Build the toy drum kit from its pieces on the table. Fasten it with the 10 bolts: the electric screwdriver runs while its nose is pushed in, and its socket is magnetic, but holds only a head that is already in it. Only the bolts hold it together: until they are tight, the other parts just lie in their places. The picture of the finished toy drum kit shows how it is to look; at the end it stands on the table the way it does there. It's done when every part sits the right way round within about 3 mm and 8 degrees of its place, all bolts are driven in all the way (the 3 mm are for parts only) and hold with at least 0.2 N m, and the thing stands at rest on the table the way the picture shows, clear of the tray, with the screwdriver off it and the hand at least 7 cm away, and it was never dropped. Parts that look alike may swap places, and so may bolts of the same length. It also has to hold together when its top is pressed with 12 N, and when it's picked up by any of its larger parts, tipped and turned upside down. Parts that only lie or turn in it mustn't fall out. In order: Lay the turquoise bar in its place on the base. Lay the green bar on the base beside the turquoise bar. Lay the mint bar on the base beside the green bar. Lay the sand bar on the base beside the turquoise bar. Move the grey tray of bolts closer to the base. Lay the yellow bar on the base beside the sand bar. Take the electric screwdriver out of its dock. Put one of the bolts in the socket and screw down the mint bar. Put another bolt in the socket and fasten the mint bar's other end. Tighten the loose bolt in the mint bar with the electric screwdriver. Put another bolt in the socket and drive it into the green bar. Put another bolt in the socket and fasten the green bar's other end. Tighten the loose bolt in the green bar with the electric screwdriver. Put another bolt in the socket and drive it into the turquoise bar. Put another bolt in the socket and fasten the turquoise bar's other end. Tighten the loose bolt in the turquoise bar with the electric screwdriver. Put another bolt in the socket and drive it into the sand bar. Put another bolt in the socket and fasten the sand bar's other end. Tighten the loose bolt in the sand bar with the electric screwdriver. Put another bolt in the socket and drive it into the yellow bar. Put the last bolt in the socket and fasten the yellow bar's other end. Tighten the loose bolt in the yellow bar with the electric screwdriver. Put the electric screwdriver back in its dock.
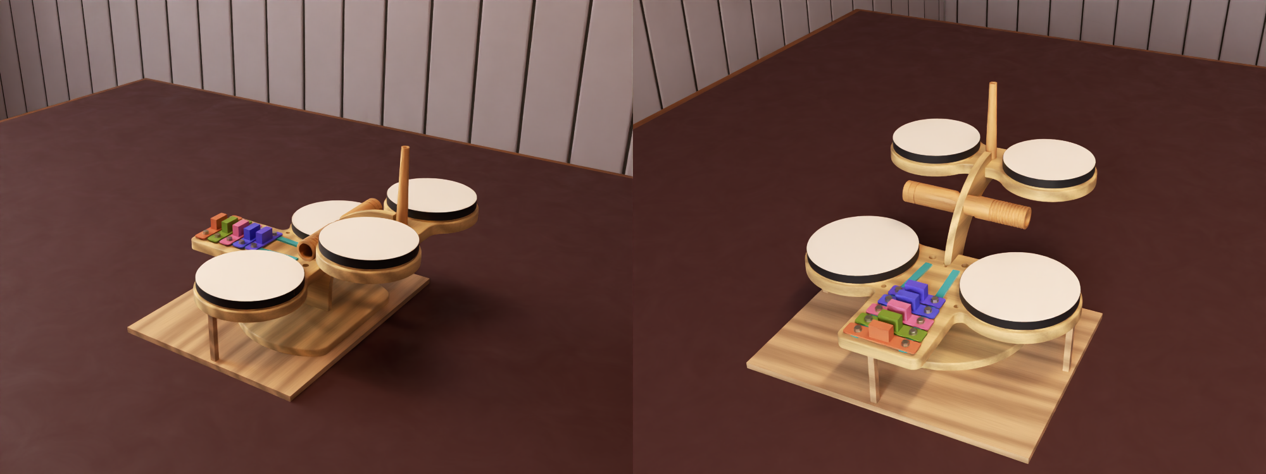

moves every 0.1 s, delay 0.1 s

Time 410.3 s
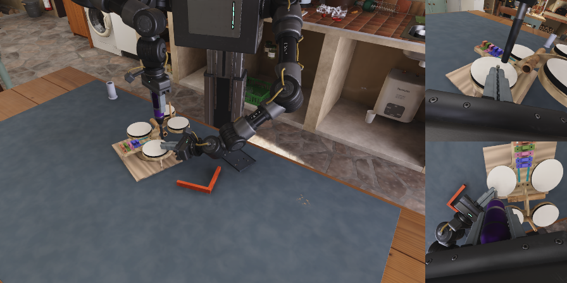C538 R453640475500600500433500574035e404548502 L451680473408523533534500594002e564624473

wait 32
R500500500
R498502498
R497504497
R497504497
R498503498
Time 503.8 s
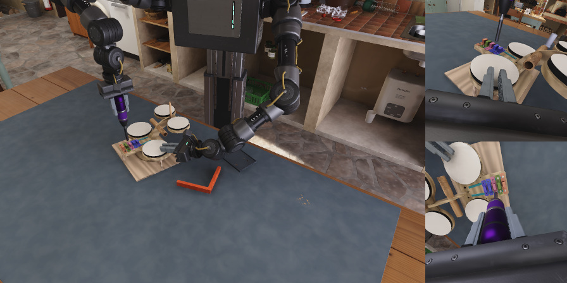C538 R415648485500600500419500442035e376548521 L451682473408522533534500594010e564629477

R512490497500512500500 L513491496501500498500
R517493496500517500500 L519486495506498495500
R520493495500520500500 L522488496513496490500
R520492495500521500500 L522494501522492484500
R519492495500521500500 L520501505529489479500
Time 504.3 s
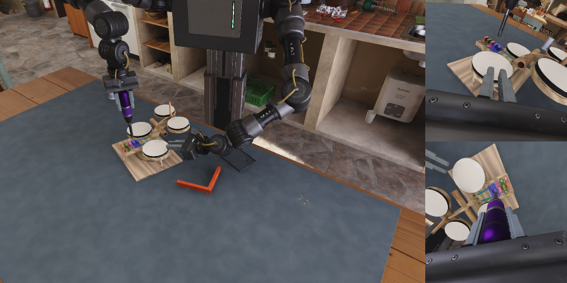C538 R423644482500600500405500468035e381547518 L460678471410529532527480594010e574624474

R518492495500521500500 L518506507532486476500
R518493496500521500500e514495490 L517507506532484475500
R519493495500521500500 L518507506532482475500
R520493495500520500500 L519506506532480475500
R519493495500520500500 L520506505531479476500
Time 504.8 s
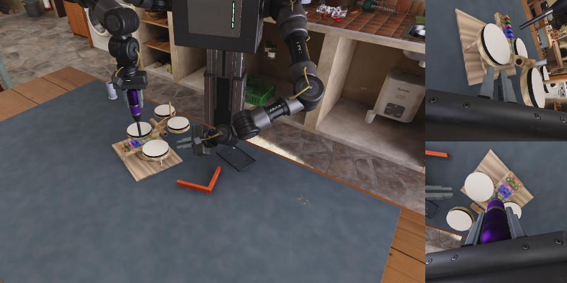C538 R432641480500600500400500504035e387546513 L469681474418549529482430569010e582623474

R519493495499521500500 L520505505530477476500
R518493496499521500500 L520506506528475476500
R520493496500521500500 L519506507527474476500
R520494496500521500500 L519506507526472477500
R520494496500521500500 L519505506525471478500
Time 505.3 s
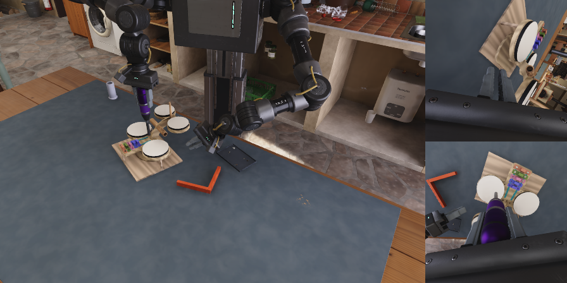C538 R442638477500600500408500540035e394545508 L479684477431568524432427511010e586623475

R519494496500521500500 L519505505524469478500e502497498
R519493496500521500500 L519505505523468478500
R517494495500519500500e515496493 L520505505521467479500
R516496495500518500500e516493494 L520504505520466480500
R512501497500514500500 L520505506519464480500
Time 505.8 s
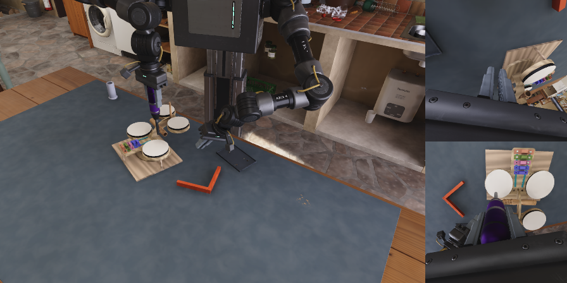C538 R451636475500600500428500569035e402544504 L489687480446582518425463445010e587622474

R508507499500508500500 L520505505517463480500
R504511500500504500500 L519505505515463481500
R501512500 L519505504514461481500
R500507500 L519505505512461482500e490491492
L520504506510460483500e488479485
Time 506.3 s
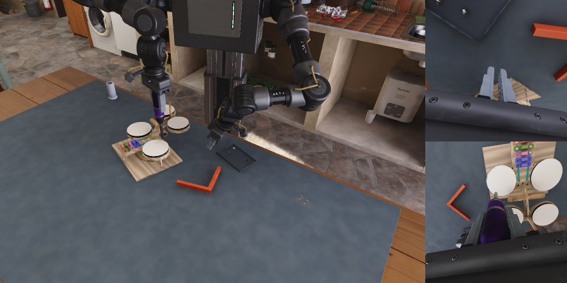C538 R453641474500600500434500575035e404548502 L499690482465593512472502404010e584621473

R501499501 L521503506508459483500e487473482
L521503506507459484500e484471483
L521503505505458485500e481472484
L521504505504458485500e477471484
L521504506502458486500e474473487
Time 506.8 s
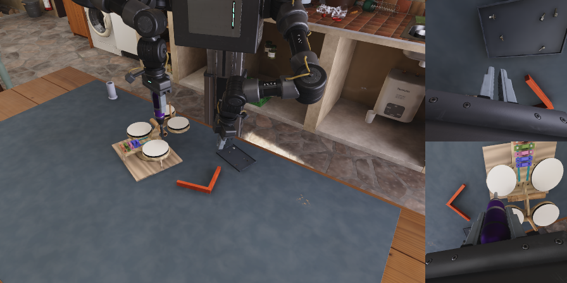C538 R453641475500600500433500575035e404548502 L510692485486599504544510411010e576608465

R500498500 L519504506500460487500e473477490
L515508505499468490500e477486494
L511514503499479493500
L506517501499489497500
L503518500
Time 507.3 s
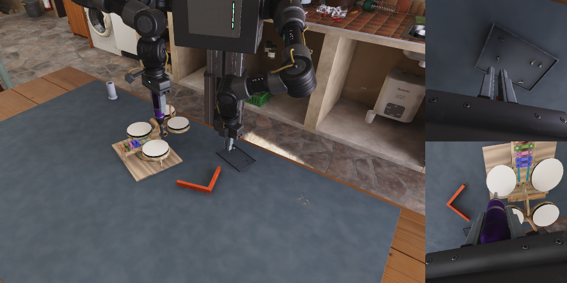C538 R453641475500600500433500575035e404548502 L516697487500600500581500441010e567603463

L501512500500499500500
L500506500
hold
hold
hold
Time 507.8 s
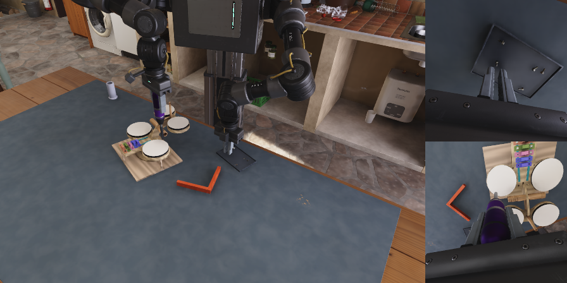C538 R453641475500600500433500575035e404548502 L516700487500600500581500442010e567606464

hold
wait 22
L501503502500497500500
L501507503500495500500
L501509503500495500500
L501508501e498503502
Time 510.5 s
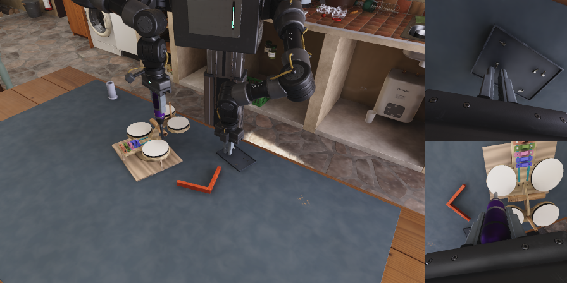C538 R453641475500600500433500575035e404548502 L517702487500600500583500445010e567607464

L500505500
hold
L500500501500500500497
hold
hold
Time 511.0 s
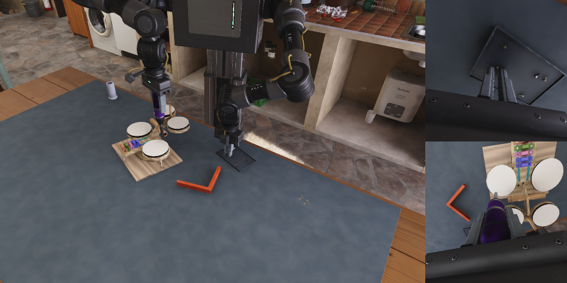C538 R453641475500600500433500575035e404548502 L517704487500600500585500447003e567608465

L500500500500500500497
hold
hold
hold
hold
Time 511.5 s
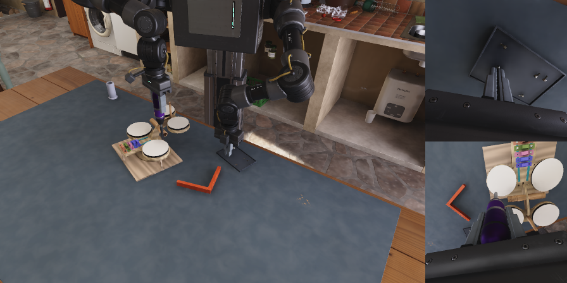C538 R453641475500600500433500575035e404548502 L517704487500600500585500447002e567608465

L500500500500500500507
hold
hold
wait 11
L500500501500500500490
L500494501500501500500
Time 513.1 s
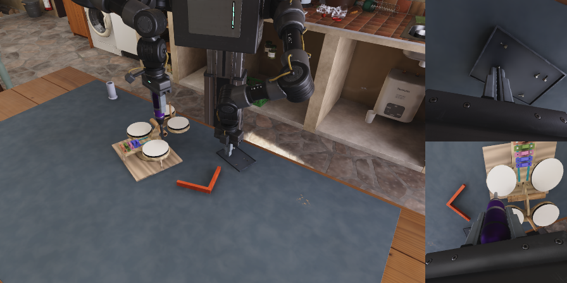C538 R453641475500600500433500575035e404548502 L517704487500600500585500447003e567608465

L499485501
L496480499500507502500
L493481498501516505500
L488487496502527508500
L483492496501536511500
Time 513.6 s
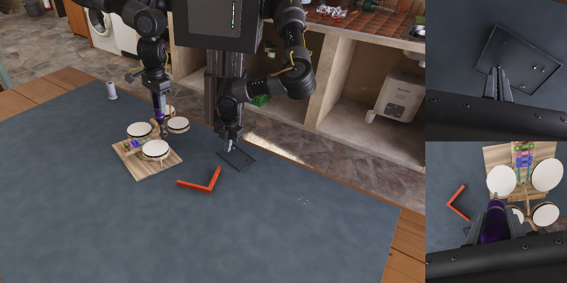C538 R453641475500600500433500575035e404548502 L515696487496600501575504434002e569603463

L481495495500540513500e515493498
L481495495498541514500
L481495494496541515500
L481495495495540515500
L481495495493540516500e511496500
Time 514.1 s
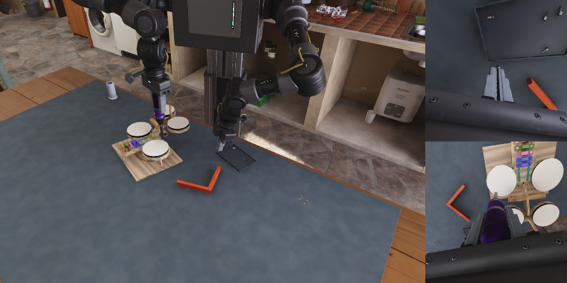C538 R453641475500600500433500575035e404548502 L505694484476597508513512402002e576600462

L481494495491540517500
L482494495489539517500
L483495495488538517500
L482495495487538518500
L481494495485537519500e504499500
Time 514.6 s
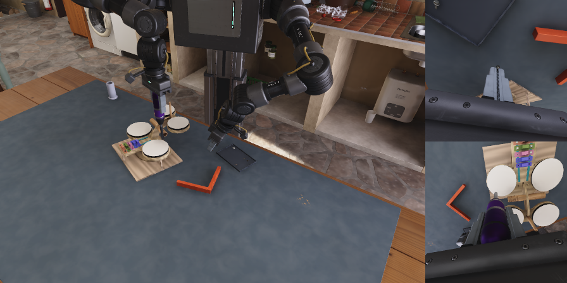C538 R453641475500600500433500575035e404548502 L496691481457589515448489416002e580600463

L481494495483536519500
L481493495482535520500
L481493495481533520500
L482493495480532521500
L482494495478531521500e497501500
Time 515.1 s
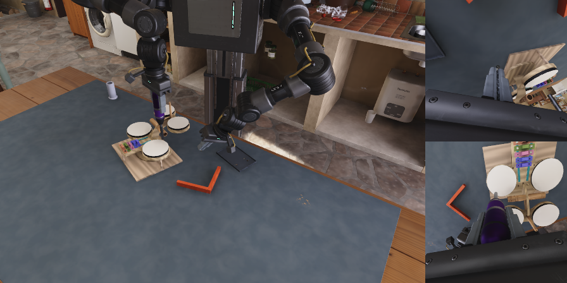C538 R453641475500600500433500575035e404548502 L486688479440577521421447468002e581600463

L482494495477530521500
L482494495475529522500
L482494495474528523500
L482494495473526523500
L482494495473524523500
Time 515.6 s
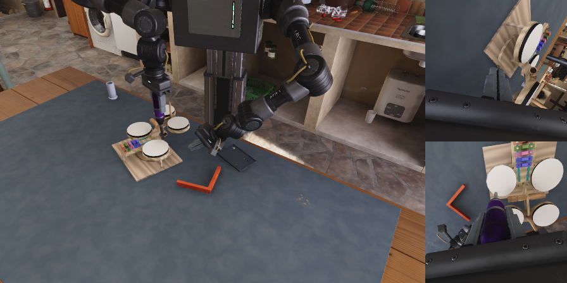C538 R453641475500600500433500575035e404548502 L478685476427563526443423527002e578601463

L482493495471523523500
L482493495470521524500e487507502
L483493494470519524500
L483493495469518524500e490515505
L484493494468517524500
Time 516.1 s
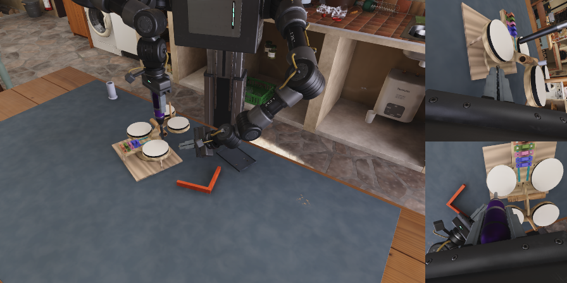C538 R453641475500600500433500575035e404548502 L468682473415543530499441581002e572607464

L483492495468515525500
L483493496471512522500
L483495498476509518500
L483498500483505513500
L482501503490503508500
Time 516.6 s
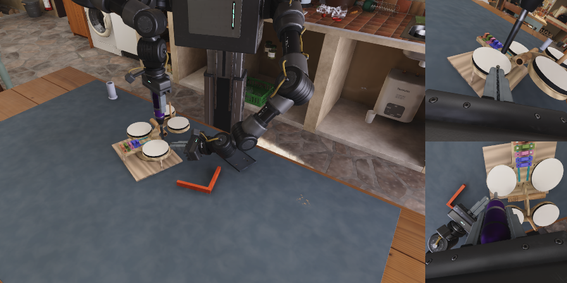C538 R453641475500600500433500575035e404548502 L460679471409527533531489594002e566613467

L482503506495501504500
L482503506
L488503504
L494501503
hold
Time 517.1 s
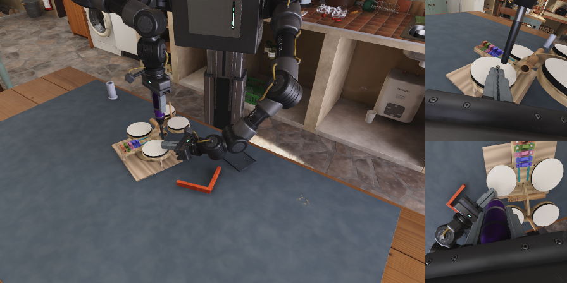C538 R453641475500600500433500575035e404548502 L451680473408523533534500594002e558617470

hold
L501500500
hold
hold
hold
hold
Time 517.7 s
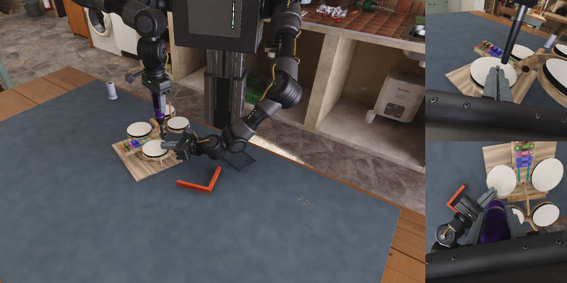C538 R453641475500600500433500575035e404548502 L451680473408523533533500594002e558617470

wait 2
R500499500
R498501498
R497504496
R497504496
R498503498 L500499500
R499501500
R500501501
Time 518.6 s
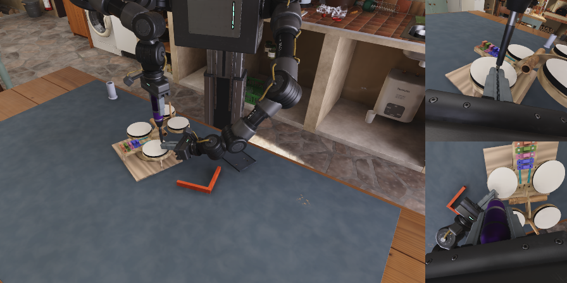C538 R452643473500600500433500575035e404549502 L451680473408523533533500594002e558617470

R500501501
R500501500500498500500
R500501500500489500500
R500500501500480500500e502495501
R500500501499475500500
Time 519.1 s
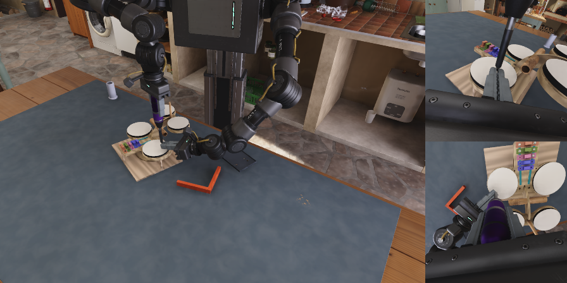C538 R452644473500600500427500568035e404549502 L451680473408523532533500594002e558617470

R500500501499474500500
R500499500500474500500
R500500500500474500500
R500500500500474500500e503494500
R500500500499474500500
